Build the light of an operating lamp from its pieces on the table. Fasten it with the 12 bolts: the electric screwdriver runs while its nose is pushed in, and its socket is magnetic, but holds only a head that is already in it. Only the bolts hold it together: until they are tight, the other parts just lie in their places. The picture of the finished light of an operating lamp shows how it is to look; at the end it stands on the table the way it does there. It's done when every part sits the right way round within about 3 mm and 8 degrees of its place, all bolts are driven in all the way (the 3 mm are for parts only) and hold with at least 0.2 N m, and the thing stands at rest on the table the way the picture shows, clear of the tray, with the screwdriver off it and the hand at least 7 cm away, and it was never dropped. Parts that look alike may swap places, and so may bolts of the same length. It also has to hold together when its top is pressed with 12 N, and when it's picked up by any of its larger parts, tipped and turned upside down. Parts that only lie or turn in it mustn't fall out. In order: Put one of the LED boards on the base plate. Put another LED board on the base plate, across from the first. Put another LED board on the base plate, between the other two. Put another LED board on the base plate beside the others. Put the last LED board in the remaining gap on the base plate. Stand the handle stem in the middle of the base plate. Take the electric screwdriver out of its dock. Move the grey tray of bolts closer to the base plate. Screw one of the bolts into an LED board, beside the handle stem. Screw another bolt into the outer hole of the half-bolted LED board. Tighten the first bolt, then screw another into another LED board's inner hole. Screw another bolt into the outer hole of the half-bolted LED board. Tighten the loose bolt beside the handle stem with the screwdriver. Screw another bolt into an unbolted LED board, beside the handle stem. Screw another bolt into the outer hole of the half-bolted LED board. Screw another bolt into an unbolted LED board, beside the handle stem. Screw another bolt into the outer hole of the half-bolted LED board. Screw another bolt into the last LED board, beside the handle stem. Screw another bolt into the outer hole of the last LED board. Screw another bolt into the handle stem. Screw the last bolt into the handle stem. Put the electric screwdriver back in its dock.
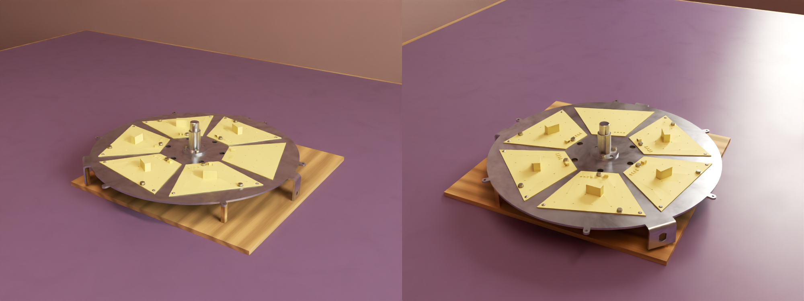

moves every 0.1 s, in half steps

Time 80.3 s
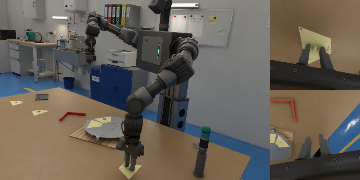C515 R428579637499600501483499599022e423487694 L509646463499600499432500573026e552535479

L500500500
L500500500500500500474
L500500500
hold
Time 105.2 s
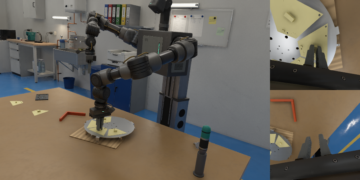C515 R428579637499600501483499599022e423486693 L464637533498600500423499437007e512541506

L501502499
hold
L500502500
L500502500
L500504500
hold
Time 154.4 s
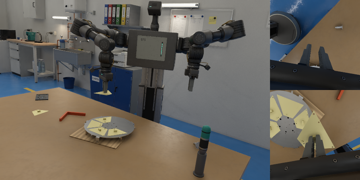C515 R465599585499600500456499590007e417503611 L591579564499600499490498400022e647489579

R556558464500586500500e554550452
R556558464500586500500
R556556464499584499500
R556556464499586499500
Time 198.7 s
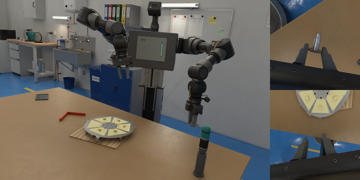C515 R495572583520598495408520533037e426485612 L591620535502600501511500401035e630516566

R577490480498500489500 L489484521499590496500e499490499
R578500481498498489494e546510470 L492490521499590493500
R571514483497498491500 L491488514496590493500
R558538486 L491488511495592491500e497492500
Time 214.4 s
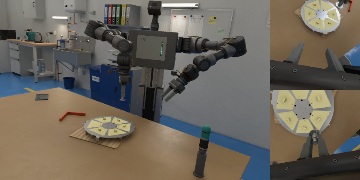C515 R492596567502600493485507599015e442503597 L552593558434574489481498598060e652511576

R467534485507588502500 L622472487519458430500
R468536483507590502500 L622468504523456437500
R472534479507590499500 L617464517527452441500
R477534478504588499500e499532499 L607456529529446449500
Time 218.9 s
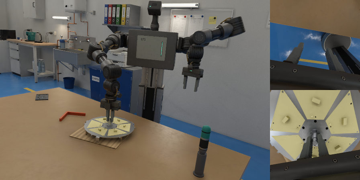C515 R476632551500600500595500469015e445536596 L591578564499600500424500565060e645485579

R500510500
hold
R500504500
hold
R500502500
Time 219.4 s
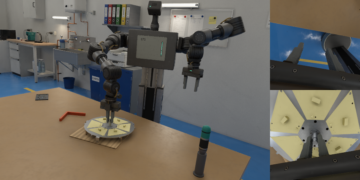C515 R476633551500600500595500469015e446537596 L591578564499600500424500565060e645485579

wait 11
R500502500501500499517
hold
R500502500500500500500
R500502500
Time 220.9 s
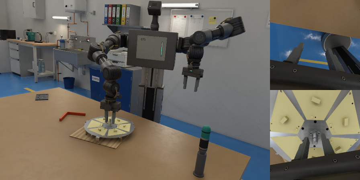C515 R476633551501600501595500469032e446537596 L591578564499600500424500565060e645485579

hold
hold
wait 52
R500488500
R500468500
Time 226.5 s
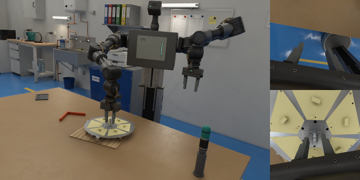C515 R476633551500600500595500469032e446537596 L591578564499600500424500565060e645485579

R497442503
R496420507
R485410522500488500500e456434508
R469418546500464500500e439418519
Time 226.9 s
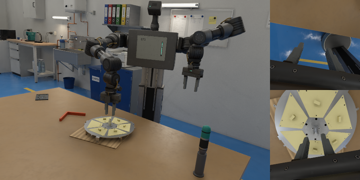C515 R475619552500600500596500471032e440528597 L591578564499600500424500565060e645485579

R455430566501446501500
R449434575503438500500e422426540
R448442576503440500500e429426544
R448438576501440499500
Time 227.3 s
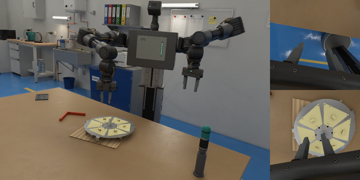C515 R466606566500600500600500509032e426513604 L591579564499600500424500565060e645485579

R451434573500442500500e435430553
R449436578501440501500
R449436575501440501500
R449440575503440500500
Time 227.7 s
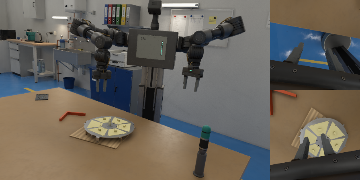C515 R458594578499600499591501542032e413500615 L591578564499600500424499565060e645484579

R451440571503442500500e448450570
R452442569503444500500e457438574
R460450560503452500500
R469460546500464500500
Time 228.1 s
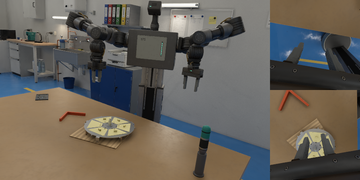C515 R448583592500600500568500573032e404490629 L591578564499600500424500565060e645484579

R481476529500478500500
R490490512
R497498503503496500500
hold
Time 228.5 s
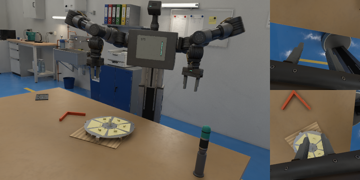C515 R445579597500600500558500582032e401489634 L591578564499600500424500565060e645485579

hold
hold
hold
hold
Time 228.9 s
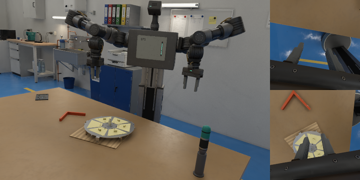C515 R445579597500600501557500582032e401489633 L591578564499600500424500565060e645485579

hold
hold
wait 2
B500500497
R494500505500502500500 L492500497500502500500 B500500488
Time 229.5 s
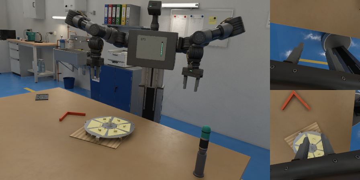C515 R445579597500600501558500582032e401489634 L590578564499600500424500565060e645485579

R482500519500506500500 L475500491500506500500 B500500473
R466500537500510500500e473500542 L452500484500510500500 B500500457
R456502550500514500500 L437498485499514499500 B500500444
R457502554499514499500 L434498488499514499500 B500500434
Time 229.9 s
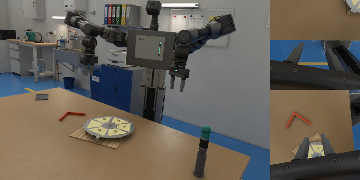C515 R429579618500600501573500568032e392489656 L565578556499600500439500579060e625484566

R470502550500512500500 L442498494500512500500 B500500428
R480498540500510500500 L458498496500510500500 B500500424
R492498527 L475498499 B500500424
R498498513 B500500428
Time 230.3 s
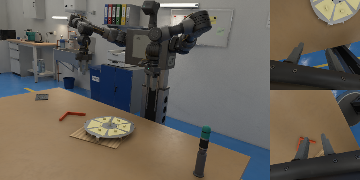C515 R414579652500600500589500546032e387491699 L528578556500600500463500593060e588484551

R503500497 L503500500 B500500434
R505500482500496500500 L519502496501496501500 B500500445
R510498466500494500500 L536502494501494501500 B500500457
R511498454501490501500 L550500489500490500500 B500500473
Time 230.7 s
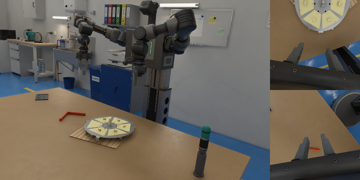C515 R410579668501600500594499535032e391491722 L512578559500600500475499597060e568484544

R515498440501488501500 L563500485499488501500 B501500487
R513498435500486500500e505484432 L564500484500486500500 B508500497
R512500442500488500500 L557502488500488500500 B523500501
R506500459500492500500 L534502490500492500500 B539500500
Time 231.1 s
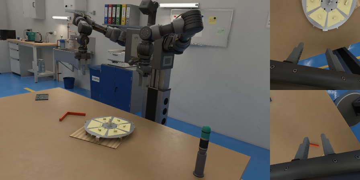C515 R410578655499600500591500541032e390488710 L519577553499600499468500595060e573485539

R497506473 L510506490501496499500 B548500500
R491506484501498499500 L497504491 B548500500
B539500501
R505496506 B523500501
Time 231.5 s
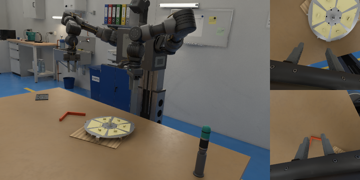C515 R395580637501600502590499543032e378488693 L506579537500600501467499594060e563485525

R512492507 L515494510499498501500 B508500505
R517492501497498503500 L528494512499496501500 B500500516
R519494482497494503500 L541494508499494501500 B499500528
R515498464500490500500 L541498497499492501500e538500503 B500500530
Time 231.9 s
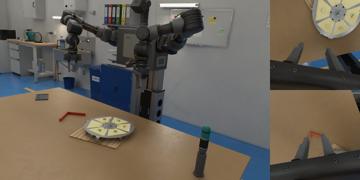C515 R399578632499600500588501548032e376487683 L515577539499600500461500592060e571486525

R505504465501494499500 B500500519
R490504495501502499500 L488506490501502499500
R483502532499508499500 L463498504501506499500
R484500548497508500500 L461492514499508499500
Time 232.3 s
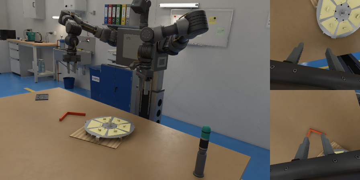C515 R400579624500600501586499551032e376488677 L520579535499600501457499590060e576485527

R492498532 L476494512
R500498508 L492500500
L500506492501500501500
L502504493
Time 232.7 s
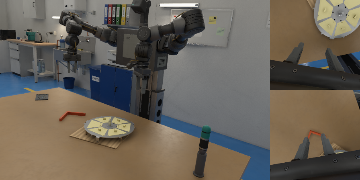C515 R399579628500600500587500550032e375488681 L517579537499600500459499591060e572485527

hold
hold
hold
hold
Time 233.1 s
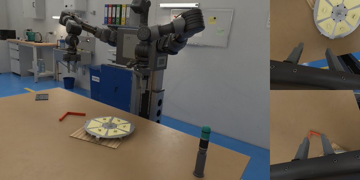C515 R399579629500600500587500549032e375488681 L516578537499600500459500591060e573485527

hold
hold
hold
hold
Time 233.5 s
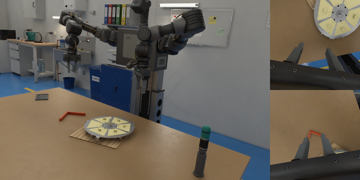C515 R399579629500600500587500549032e375488681 L517578537499600500459500591060e573485527

hold
hold
hold
hold
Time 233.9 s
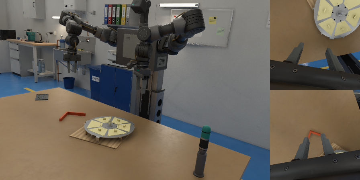C515 R399579629500600500587500549032e375488681 L517578537499600500459500591060e573485527

hold
hold
hold
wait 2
L507500493500498500503
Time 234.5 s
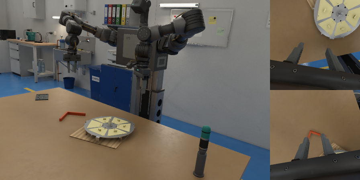C515 R399579629500600500587500549032e375488681 L517578537499600500459500591060e573485527

L520500481500492500500
L539500460500486500497
L557502441500478500500
L570504426500474500493
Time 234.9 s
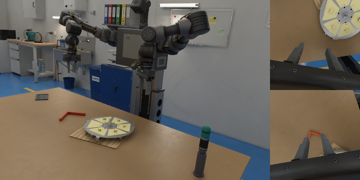C515 R399579629500600500587500549032e375488681 L523578530499600500452500587057e581487527

L575504422500472500500e573518511
L576502420500472500500
L575502422499472499500
L578502422499472499500
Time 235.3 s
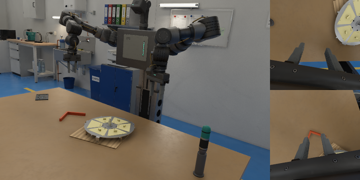C515 R399579629500600500587500549032e375489681 L538579515499600501436499577056e594491529

L578504422499472499500
L579504421499472499500e539512510
L578504422499472499500
L576502420497472500500
